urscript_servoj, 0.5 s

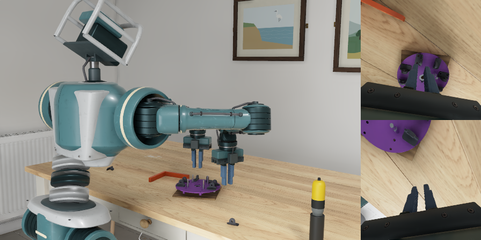R joints 90 45 -102 101 -93 78 -13, 461 -201 91, 0 0 -100, 93 -36 0, 15. L joints 86 8 -96 61 89 -82 -103, 552 24 96, 0 0 -100, 40 -92 0, 15. Torso joints 353. Base. Camera -771 -1121 543, 72 68 -14, 68 -73 0
servoj([1.5654, 0.7844, -1.7841, 1.7676, -1.6167, 1.3619, -0.2184]) # right
rq_move(219) # right
servoj([1.4977, 0.1342, -1.6720, 1.0643, 1.5585, -1.4365, -1.7929]) # left
rq_move(219) # left
set_torso([0.353])
set_base([0.000, 0.000, 0.0000])

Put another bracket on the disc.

servoj([1.5672, 0.7839, -1.7838, 1.7704, -1.6168, 1.3632, -0.2170]) # right
servoj([1.4991, 0.1377, -1.6712, 1.0702, 1.5584, -1.4371, -1.7905]) # left
set_base([-0.010, 0.020, 0.0002])
